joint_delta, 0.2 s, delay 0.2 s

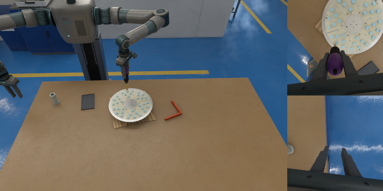R joints 106 58 -122 107 93 -69 -124, 562 -380 116, 0 0 -100, -16 -99 0, 40. L joints 113 68 -113 123 96 -84 -64, 479 375 211, 0 -1 -100, 89 -45 0, 35. Torso joints 687. Base. Camera 1496 467 1109, -67 2 -74, 3 100 0

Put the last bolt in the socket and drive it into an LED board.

L496501499500496503500465 B500500500
